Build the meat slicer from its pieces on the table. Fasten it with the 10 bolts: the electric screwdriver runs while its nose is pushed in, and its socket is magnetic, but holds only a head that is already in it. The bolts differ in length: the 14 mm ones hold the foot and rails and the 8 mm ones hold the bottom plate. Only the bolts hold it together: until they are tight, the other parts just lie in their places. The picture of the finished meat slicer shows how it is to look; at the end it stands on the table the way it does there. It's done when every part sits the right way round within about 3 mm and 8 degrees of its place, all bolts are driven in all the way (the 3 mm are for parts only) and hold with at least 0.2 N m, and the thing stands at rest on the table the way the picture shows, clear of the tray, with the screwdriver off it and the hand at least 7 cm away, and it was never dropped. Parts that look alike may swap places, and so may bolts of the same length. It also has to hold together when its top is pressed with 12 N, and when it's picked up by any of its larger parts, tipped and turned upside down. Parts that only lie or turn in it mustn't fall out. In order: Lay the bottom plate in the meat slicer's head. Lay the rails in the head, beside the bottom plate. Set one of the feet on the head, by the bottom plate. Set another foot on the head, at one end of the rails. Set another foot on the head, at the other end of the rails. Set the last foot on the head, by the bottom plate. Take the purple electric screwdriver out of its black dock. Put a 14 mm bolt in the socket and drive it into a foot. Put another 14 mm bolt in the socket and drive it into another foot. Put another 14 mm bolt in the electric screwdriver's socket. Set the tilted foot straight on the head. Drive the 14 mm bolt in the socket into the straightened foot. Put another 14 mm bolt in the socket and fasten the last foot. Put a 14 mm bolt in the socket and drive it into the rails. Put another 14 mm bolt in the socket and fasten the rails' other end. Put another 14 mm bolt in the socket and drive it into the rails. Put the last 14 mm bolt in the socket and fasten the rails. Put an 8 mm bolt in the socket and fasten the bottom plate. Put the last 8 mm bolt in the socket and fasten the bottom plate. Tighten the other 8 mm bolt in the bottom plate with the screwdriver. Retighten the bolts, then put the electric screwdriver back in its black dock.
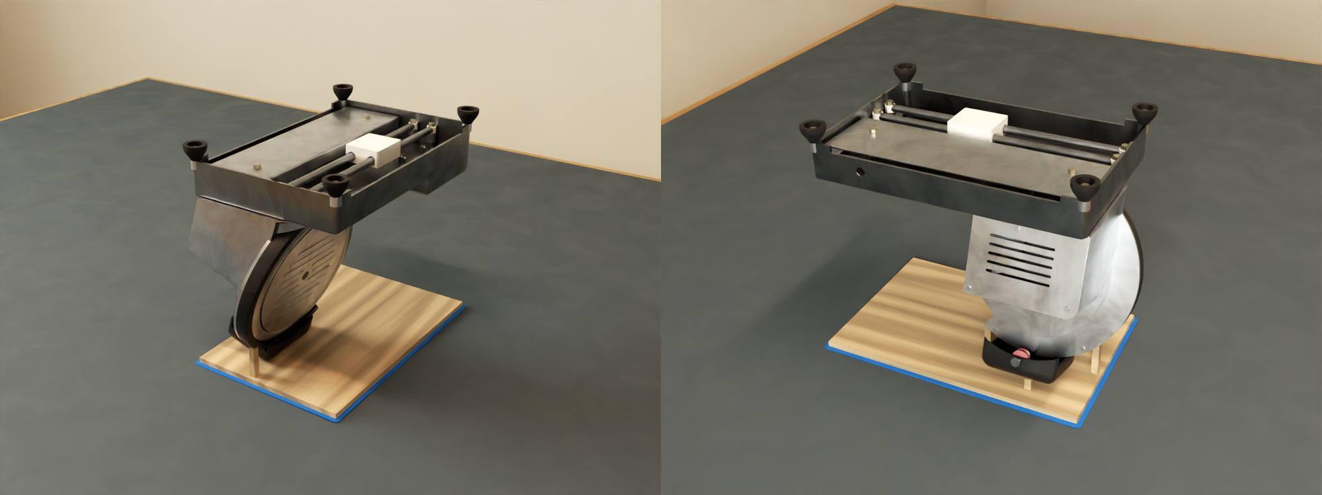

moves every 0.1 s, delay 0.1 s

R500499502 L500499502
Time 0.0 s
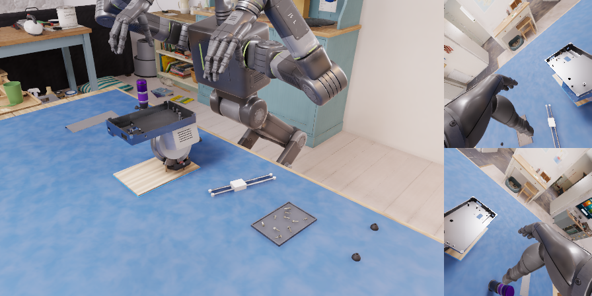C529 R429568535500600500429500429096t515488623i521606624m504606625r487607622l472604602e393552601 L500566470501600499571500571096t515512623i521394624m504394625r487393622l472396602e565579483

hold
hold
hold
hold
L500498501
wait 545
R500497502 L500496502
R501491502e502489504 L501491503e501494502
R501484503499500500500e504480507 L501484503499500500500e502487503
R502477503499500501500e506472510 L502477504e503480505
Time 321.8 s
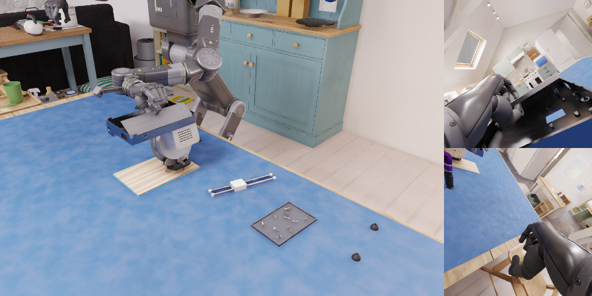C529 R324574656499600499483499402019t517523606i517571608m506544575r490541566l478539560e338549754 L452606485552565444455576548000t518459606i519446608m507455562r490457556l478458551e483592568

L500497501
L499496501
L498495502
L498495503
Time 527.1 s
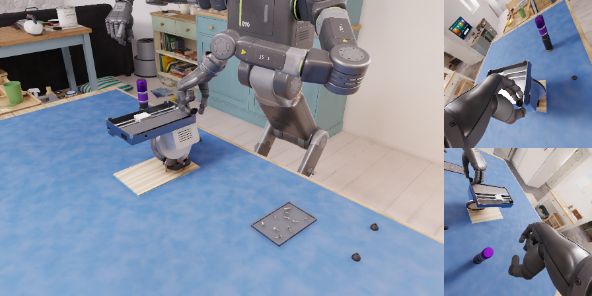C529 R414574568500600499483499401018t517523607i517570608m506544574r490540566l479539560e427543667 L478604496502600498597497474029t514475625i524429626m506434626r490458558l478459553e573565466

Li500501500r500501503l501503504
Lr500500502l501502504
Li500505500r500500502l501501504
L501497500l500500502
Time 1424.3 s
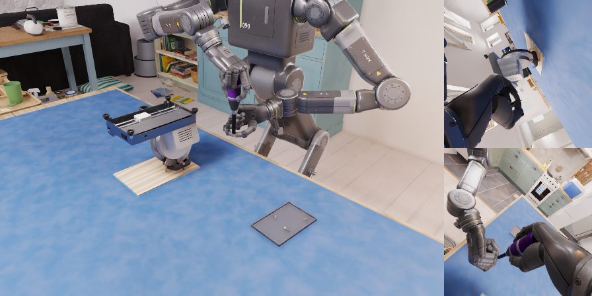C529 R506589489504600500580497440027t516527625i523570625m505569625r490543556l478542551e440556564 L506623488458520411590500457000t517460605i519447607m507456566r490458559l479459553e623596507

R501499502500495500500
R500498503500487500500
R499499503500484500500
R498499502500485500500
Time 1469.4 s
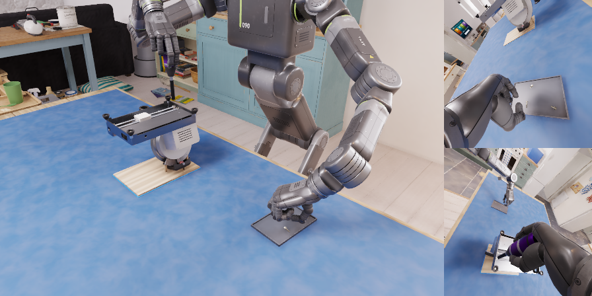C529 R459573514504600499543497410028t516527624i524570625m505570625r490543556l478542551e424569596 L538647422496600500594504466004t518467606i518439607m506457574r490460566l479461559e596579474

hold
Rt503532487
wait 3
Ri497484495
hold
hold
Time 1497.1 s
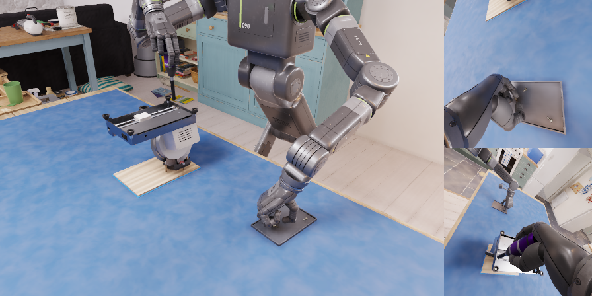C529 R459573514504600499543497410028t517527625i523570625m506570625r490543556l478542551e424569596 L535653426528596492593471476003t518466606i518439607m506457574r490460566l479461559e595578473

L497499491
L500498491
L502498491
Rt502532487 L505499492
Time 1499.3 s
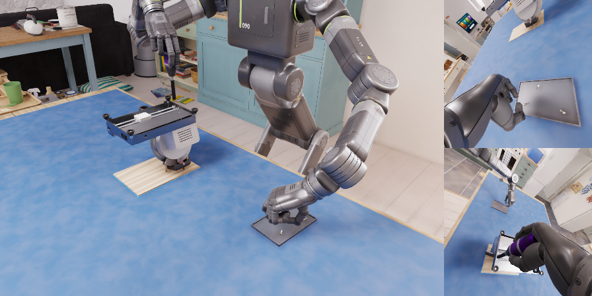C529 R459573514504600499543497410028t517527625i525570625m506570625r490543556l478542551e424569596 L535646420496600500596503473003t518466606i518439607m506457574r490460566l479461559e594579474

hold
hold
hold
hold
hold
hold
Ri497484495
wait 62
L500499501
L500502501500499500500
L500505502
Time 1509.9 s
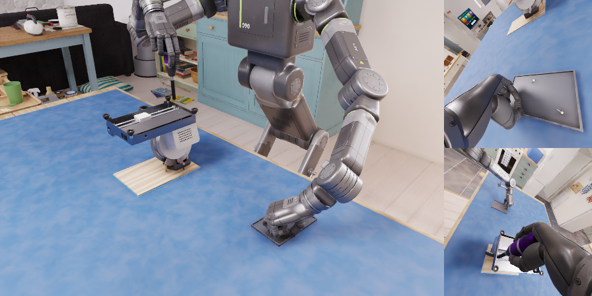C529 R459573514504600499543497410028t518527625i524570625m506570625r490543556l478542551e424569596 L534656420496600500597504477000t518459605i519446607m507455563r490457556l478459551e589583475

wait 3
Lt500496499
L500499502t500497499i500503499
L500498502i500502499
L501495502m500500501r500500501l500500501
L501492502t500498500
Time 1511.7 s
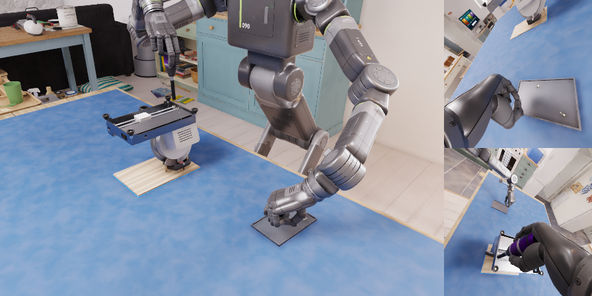C529 R459573514504600499543497410028t517527625i524570625m506570625r490543556l478542551e424569596 L535648420496600500597504477000t518459605i519446607m507456566r490458559l478460554e595579474

Ll500500501
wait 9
Rt502532488
hold
hold
hold
hold
hold
hold
R502497501499501499500 L499497502498500499500
R506494500498501497500 L496494506495500498500
R512490497496501494500 L492488512491500497500
R520486494493502490500 L486481519486500495500
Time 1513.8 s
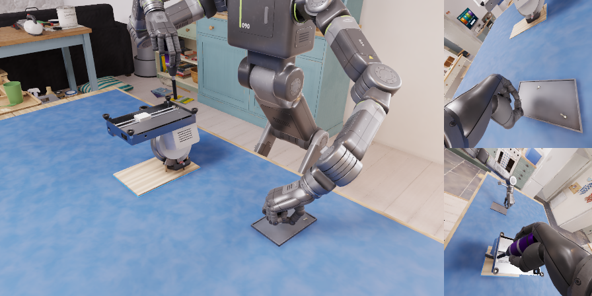C529 R460572514507600497542495409028t517527625i524570625m506570625r490543556l478542551e424569596 L534647421498600496597501477000t518459605i519446607m507456566r490458559l478460554e596579475

R528482491490503487500 L481476526480501494500
R533479488489504485500 L477474534475501494500
R535478486488504485500 L475473538471502495500e521479501
R534480483489503488500 L475476541471502498500
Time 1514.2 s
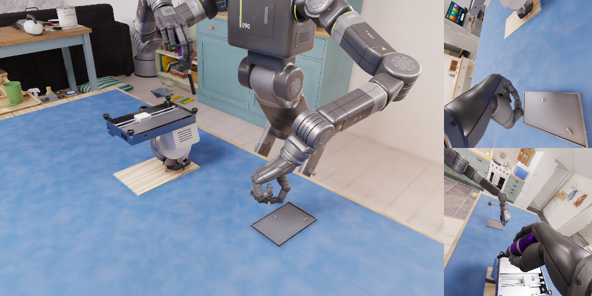C529 R472566509524596484536476410028t517527625i524570625m506570625r490543556l478542551e427574594 L527638430507594467596485478000t518459605i519446607m507456566r490458559l478460554e608573476

R531484482490502491500 L476480540471503501500
R529489481492501495500 L479485542472503504500
R527492481494501499500 L480487545472505508500e506528518
R526496481498500504500 L482488548472506511500e508539528
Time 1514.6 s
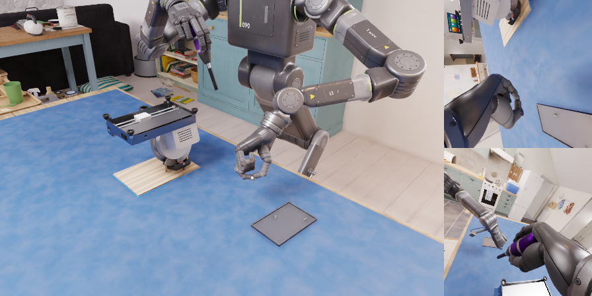C529 R485560500533590472530462413028t517527625i524570625m506570625r490543556l478542551e432578587 L517631445503575433596479481000t518459605i519446607m507456566r490458559l478460554e613572478

R525503481501499508500e504480476 L486491553473508513500
R524509482505498510500 L488492557475510514500
R522516485508498512500 L490493560478512515500
R522519488510498512500 L491493558481513514500
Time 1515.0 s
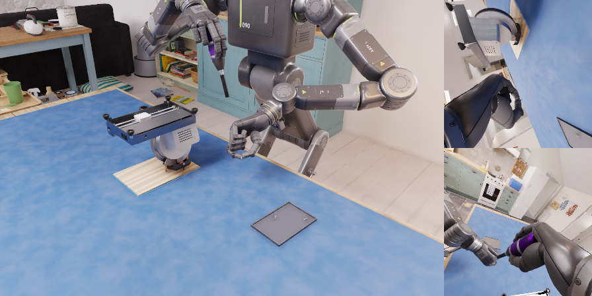C529 R495563492524594476535468412028t517527625i524570625m506570625r490543556l478542551e435572577 L510626465482547413596490475000t518459605i519446607m507456566r490458559l478460554e617586490

R521522490512498513500t503532487 L494494552484513512500
R519524492512498511500 L495495543487511510500
R515524494510499509500 L496497532491508507500
R511524496508499507500 L496498521494505505500
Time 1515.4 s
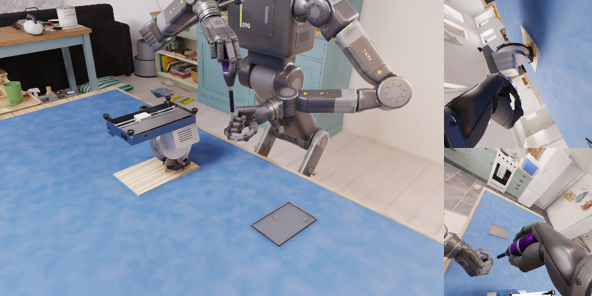C529 R503573489509599492542489410028t518527625i524570625m506570625r490543556l478542551e442566567 L507623484462524411592499461000t518459605i519446607m507456566r490458559l478460554e622595505

R506522498505499504500
R503521500502500502500
R501518501e500507503 L499499500499501500500
R500515501500500500500
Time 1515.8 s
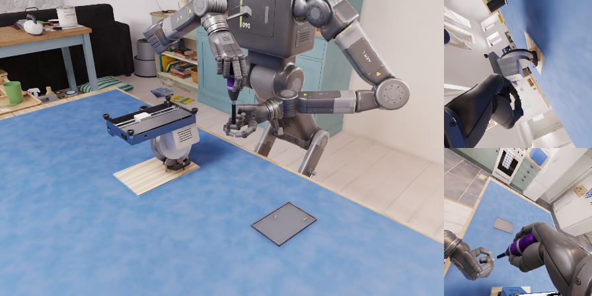C529 R505583488503600499543497410028t518527625i524570625m506570625r490543556l478542551e445567564 L506623488459520411591500458000t518459605i519446607m507456566r490458559l478460554e623597510

R499510501t502532488
R499506501
hold
R500499501
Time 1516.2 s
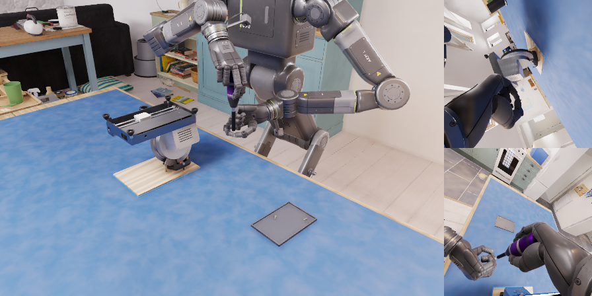C529 R505587488503600499543498410028t518527625i524570625m506570625r490543556l478542551e445569565 L506623488458519411590500457000t518459605i519446607m507456566r490458559l478460554e623597510

hold
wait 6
Li500502498
hold
hold
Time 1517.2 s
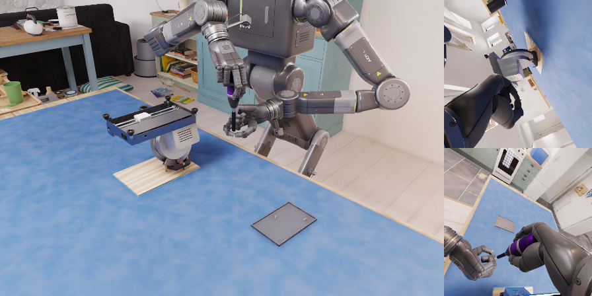C529 R505587488503600499543497410028t518527625i524570625m506569625r490543556l478542551e445569565 L506623488458519411590500457000t518459605i519446607m507456566r490458559l478460554e623597510

Rm500484494
Rt501532487
hold
hold
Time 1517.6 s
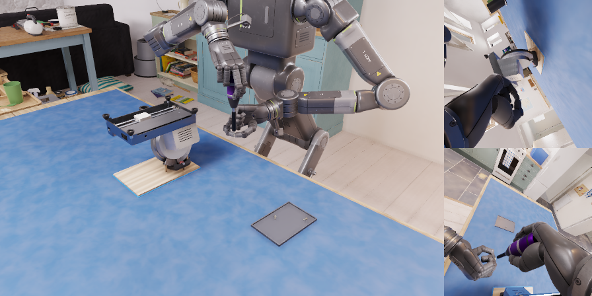C529 R505587488503600499543497410028t517527625i524570625m507570625r490543556l478542551e445569565 L506623488458519411590500457000t518459605i519446607m507456566r490458559l478460554e623597510

hold
hold
hold
Rt502532487
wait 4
Rt503532487
hold
hold
hold
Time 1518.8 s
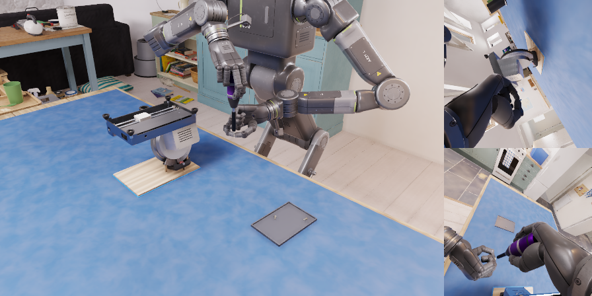C529 R505587488503600499543497410028t517527625i524570625m507570625r490543556l478542551e445569565 L506623488458519411590500457000t518459605i519446607m507456566r490458559l478460554e623597510

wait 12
Rm499484493
hold
hold
hold
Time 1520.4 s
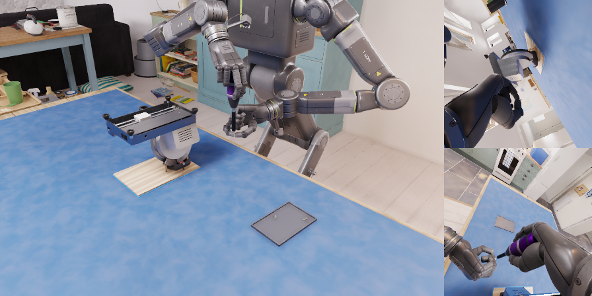C529 R505587488503600499543497410028t518527625i524570625m506570625r490543556l478542551e445569565 L506623488458519411590500457000t518459605i519446607m507456566r490458559l478460554e623597510

hold
R500499502
R501499504499498501500
R502500506499497501500
R501501505499496501500
R500502504499496500500
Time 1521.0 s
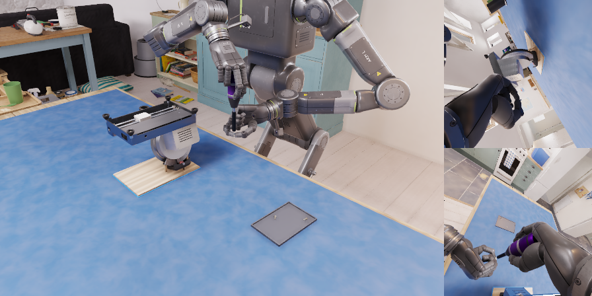C529 R506588489502600498545497411028t518527625i524570625m506570625r490543556l478542551e445569565 L506623488458519411590500457000t518459605i519446607m507456566r490458559l478460554e623597510

R499501503500496500500
R499501502500496500500
R499501501500496500500
R499500501500496500500
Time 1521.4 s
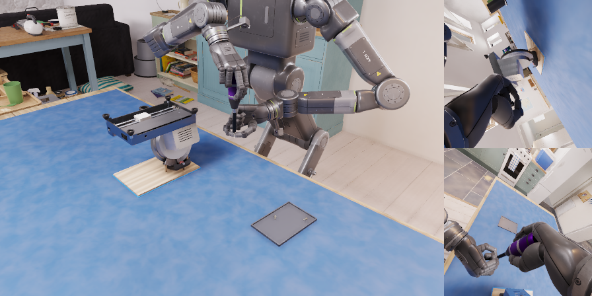C529 R506589490502600498550497413028t518527625i524570625m506570625r490543556l478542551e444570566 L506623488458519411590500457000t518459605i519446607m507456566r490458559l478460554e623597510

R500498500
R500498500
hold
R501499502
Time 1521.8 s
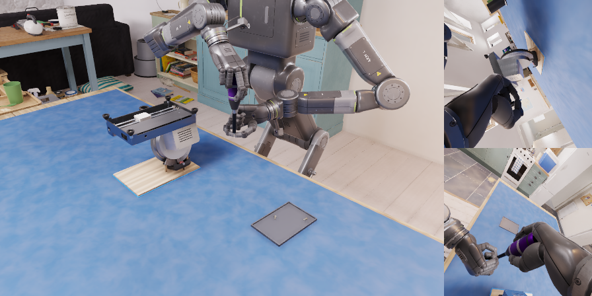C529 R506589490502600498553497415028t518527625i524570625m506570625r490543556l478542551e445570566 L506623488458519411590500457000t518459605i519446607m507456566r490458559l478460554e623597510

hold
R500499503500499500500
R498498503500497500500
R497498502t502532488
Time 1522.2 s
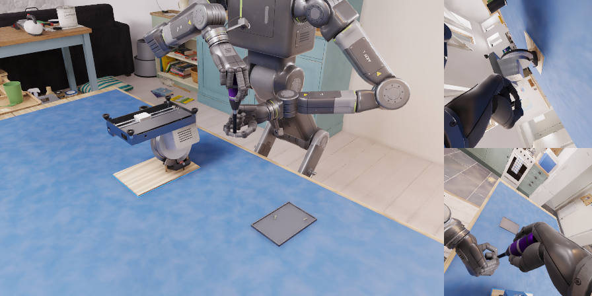C529 R506590490502600498553497415028t518527625i524570625m506570625r490543556l478542551e445570566 L506623488458519411590500457000t518459605i519446607m507456566r490458559l478460554e623597510

R497498500500504500500 Li500502499
R498499499500506500500
R499499499499498500500
R500499499499489500500
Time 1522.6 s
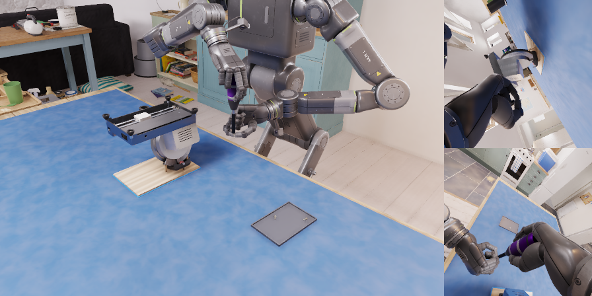C529 R505590490502600498551497414028t518527625i524570625m506570625r490543556l478542551e444570566 L506623488458519411590500457000t518459605i519446607m507456566r490458559l478460554e623597510

R501499499500485500500
R501498500500484500500
R501498502500485500500
hold
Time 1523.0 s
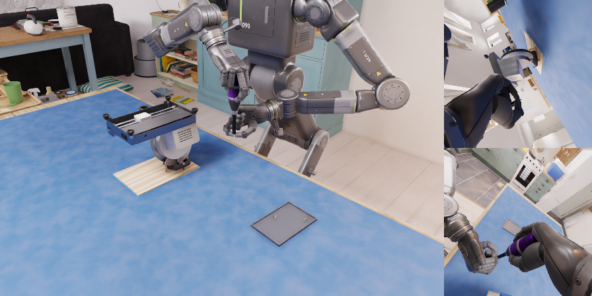C529 R506590489502600498565497424028t518527625i524570625m506569625r490543556l478542551e445570566 L506623488458519411590500457000t518459605i519446607m507456566r490458559l478460554e623597510

R500499503500504500500
R499499503500515500500
R498498503500519499500
R498498502500520499500
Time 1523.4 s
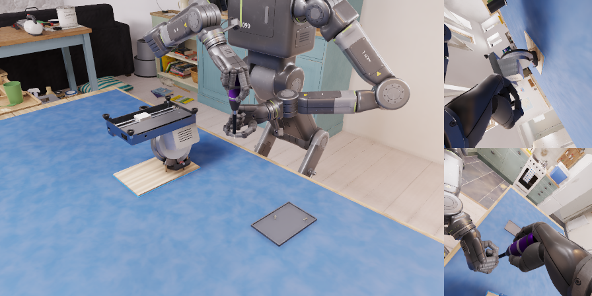C529 R506590490502600498564497423028t517527625i524570625m506570625r490543556l478542551e444570566 L506623488458519411590500457000t518459605i519446607m507456566r490458559l478460554e623597510

R499499501500520500500
R500499500500520500500
R501498499500518500500
R501498500m500484494
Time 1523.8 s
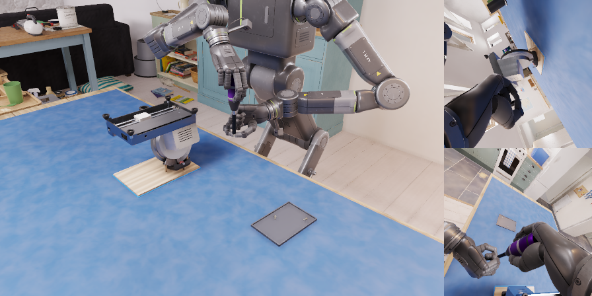C529 R506590490502600497540497409028t518527625i524570625m506570625r490543556l478542551e445571567 L506623488458519411590500457000t518459605i519446607m507456566r490458559l478460554e623597510

R501499501500497501500
R500499502500486500500
R498499502500481500500
R498499501500480500500
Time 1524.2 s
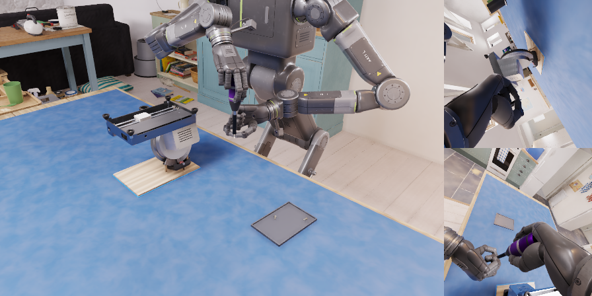C529 R506590490501600498540497408028t517527625i524570625m507570625r490543556l478542551e445571566 L506623488458519411590500457000t518459605i519446607m507456566r490458559l478460554e623597510

R498499501500479500500
R498498500500481500500
R498498500500484500500
Rt501532487
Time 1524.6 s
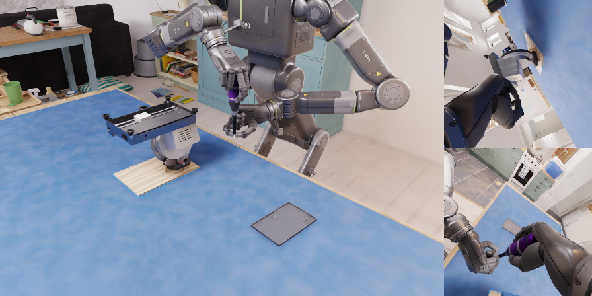C529 R506591490502600498563497422028t518527625i524570625m507570625r490543556l478542551e444570566 L506623488458519411590500457000t518459605i519446607m507456566r490458559l478460554e623597510

R500499501500505500500
R500499501500513500500
R500499502500510500500
hold
